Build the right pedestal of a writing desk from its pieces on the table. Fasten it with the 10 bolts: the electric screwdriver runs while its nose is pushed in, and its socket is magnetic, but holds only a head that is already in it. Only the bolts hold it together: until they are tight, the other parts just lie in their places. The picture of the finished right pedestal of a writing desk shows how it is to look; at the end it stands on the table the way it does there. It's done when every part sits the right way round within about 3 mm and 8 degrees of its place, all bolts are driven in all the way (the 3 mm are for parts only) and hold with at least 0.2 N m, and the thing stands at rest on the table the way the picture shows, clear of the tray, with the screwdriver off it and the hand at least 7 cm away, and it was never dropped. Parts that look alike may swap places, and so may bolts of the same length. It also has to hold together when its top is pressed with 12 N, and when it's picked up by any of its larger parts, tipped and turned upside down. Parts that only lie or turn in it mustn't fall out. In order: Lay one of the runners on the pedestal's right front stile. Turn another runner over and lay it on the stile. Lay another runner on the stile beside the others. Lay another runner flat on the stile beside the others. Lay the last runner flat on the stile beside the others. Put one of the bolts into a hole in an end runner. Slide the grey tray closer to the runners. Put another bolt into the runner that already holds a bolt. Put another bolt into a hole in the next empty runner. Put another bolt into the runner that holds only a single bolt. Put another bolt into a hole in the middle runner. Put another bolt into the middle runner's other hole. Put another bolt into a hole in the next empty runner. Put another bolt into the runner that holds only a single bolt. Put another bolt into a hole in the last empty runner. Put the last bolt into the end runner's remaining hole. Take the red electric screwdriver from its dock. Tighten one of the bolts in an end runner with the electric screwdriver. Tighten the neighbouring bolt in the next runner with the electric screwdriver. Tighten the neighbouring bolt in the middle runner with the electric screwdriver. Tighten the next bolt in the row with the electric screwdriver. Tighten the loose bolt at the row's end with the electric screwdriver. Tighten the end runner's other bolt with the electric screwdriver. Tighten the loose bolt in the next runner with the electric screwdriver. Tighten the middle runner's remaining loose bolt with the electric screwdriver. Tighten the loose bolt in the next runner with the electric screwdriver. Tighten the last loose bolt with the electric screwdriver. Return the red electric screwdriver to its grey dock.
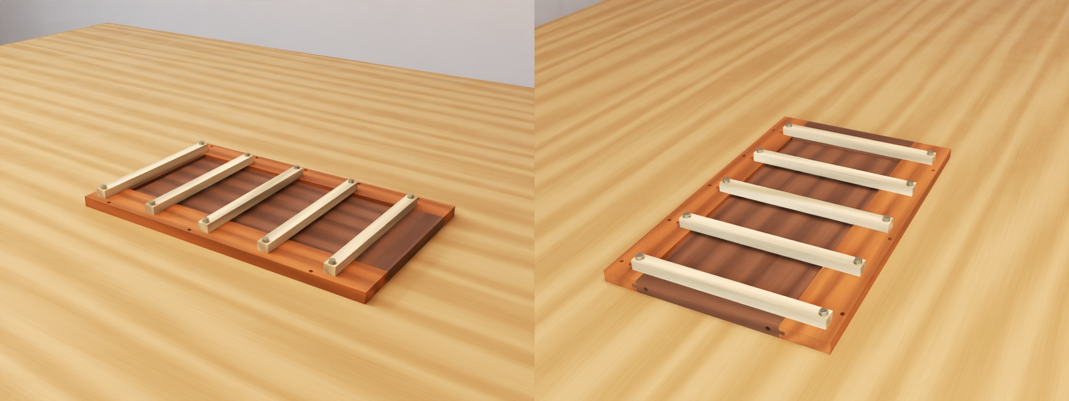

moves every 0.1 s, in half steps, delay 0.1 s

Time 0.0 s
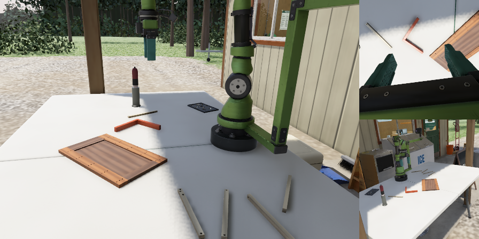C519 R474525491500600500522500402094e548465467

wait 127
R500502502500500500480
R498512508
R499526516500502500500
R498546530
R495566544500504500500
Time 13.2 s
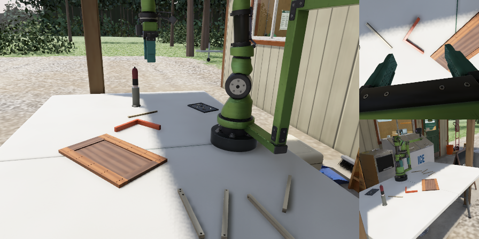C519 R474528493500600500522500402094e547465467

R492582551500504500500
R491588555500504500500
R493590556500504500500
R495590556500506500500
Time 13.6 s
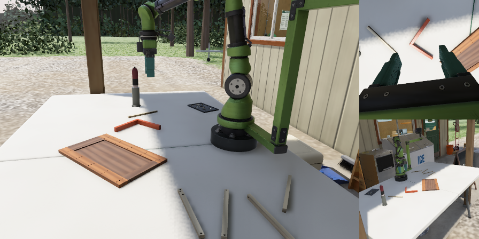C519 R473544503501600500519500402074e540466471

R494590560
R492590560502504502500
R490592559502506502500
R489590555
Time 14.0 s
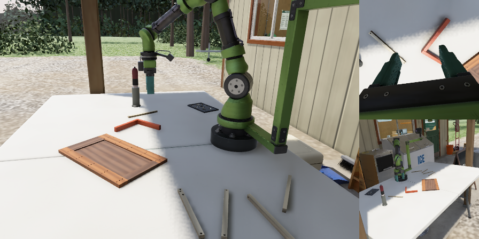C519 R471564516501600500516499401074e528470478

R492580549500504500500
R494564542
R492544529502502502500
R495526517
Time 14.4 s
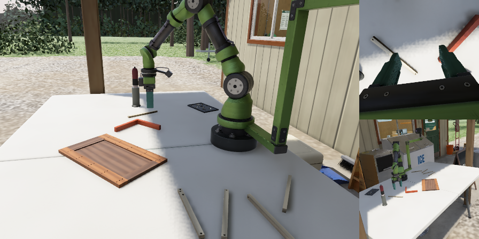C519 R470581526501600499513499401074e517477487

R496512507
hold
hold
R500498500
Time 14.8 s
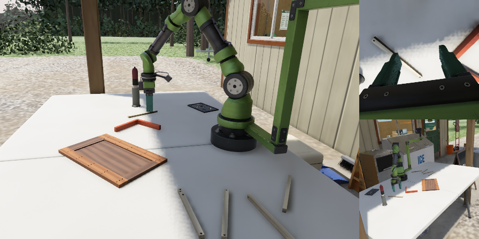C519 R469585528500600500512500401074e514479489

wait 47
R500500502500500500460
R498504510500490500460
R493510523500476500460
R487522544500456500500
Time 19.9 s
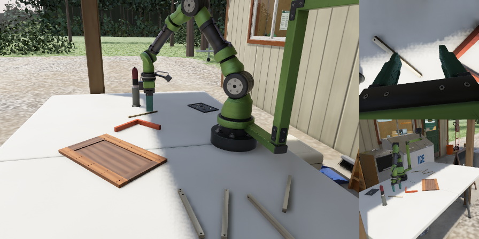C519 R469585529500600500515500401074e514479489

R484530562500442500467
R484532562500442500500
R488528553500450500500
R491520533502468500500
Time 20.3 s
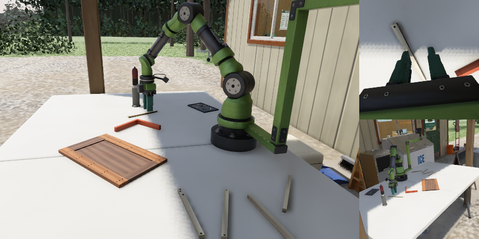C519 R465590540501600499550499413034e511486499

R497510516502486500500
hold
hold
R498500500
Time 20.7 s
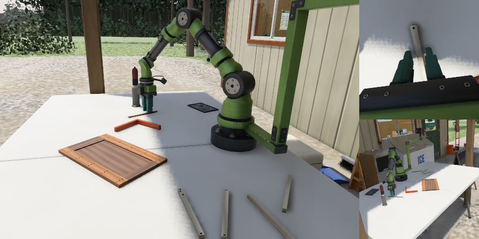C519 R465593545501600500562500422026e510489503

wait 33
R500500500500500500492
R500502498
R500504498
R500506498
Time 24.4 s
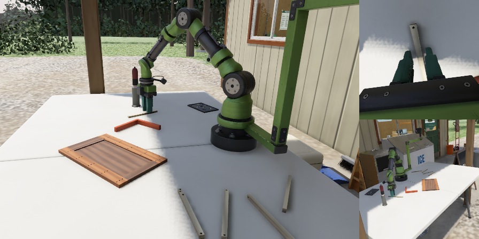C519 R464593545501600500562500422026e510489503

R500508500498500500500
R500510500
R500510500
R500508500
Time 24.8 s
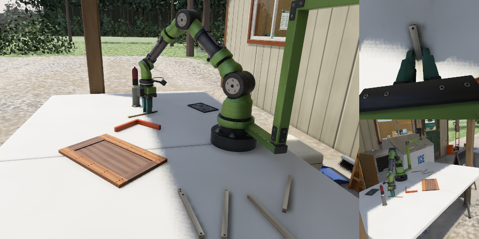C519 R464595545501600499562499422018e509490504

R500508500
R500508500
R500500500
hold
hold
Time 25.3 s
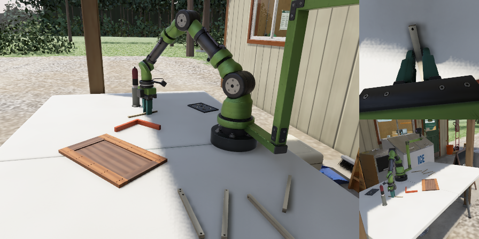C519 R464596545501600499562499422018e509491504

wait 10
R500498500
R500496500500500500482
hold
hold
hold
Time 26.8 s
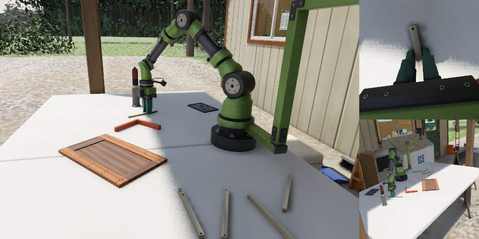C519 R464596545501600499562499422018e509491504

hold
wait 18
R500498500
R500494500
R500488500
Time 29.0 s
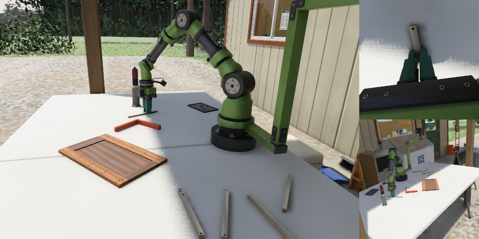C519 R464596545501600499562499422010e509491504

R499480496e499488484
R497474485
R494476468500498500500
R490482447
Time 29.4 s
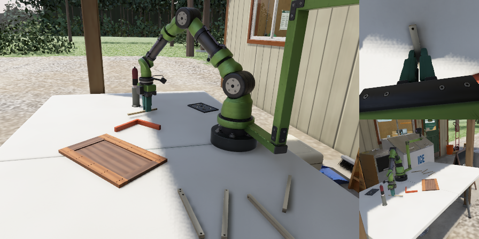C519 R464592544500600499562499422010e510488501

R484490426500496500500
R479494410500496500500
R479494400500496500500
R480494396500496500500
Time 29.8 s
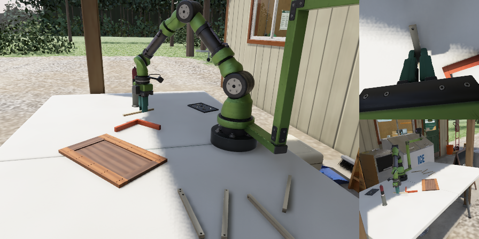C519 R461589529500600500564500423010e510483493

R484498397498496500500
R490500398498496500500
R498502398500496500500
R503502394500494500500
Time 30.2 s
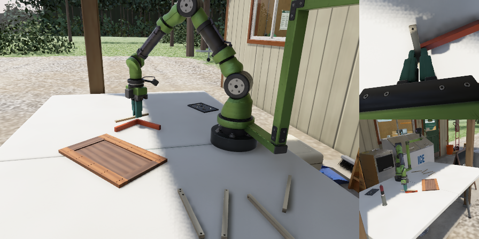C519 R458588507500600500566500425010e511479483

R507500393
R508498396498496500500
R512500398500494500500
R516500399500494500500
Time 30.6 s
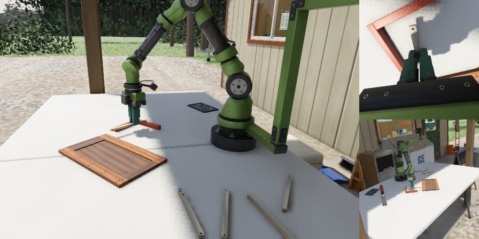C519 R459588484500600500569500428010e513476473

R520500400500494500500
R522498398498494500500
R526500399
R528500400500496500500
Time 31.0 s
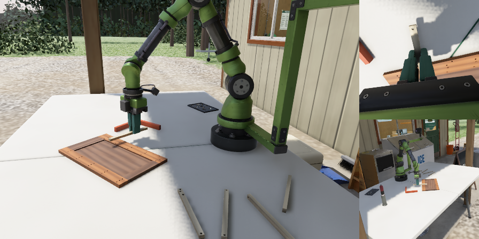C519 R463588463500600500572500431010e516474465

R530500402500494500500
R534500403498494498500
R539502404498494498500
R543502405500494500500
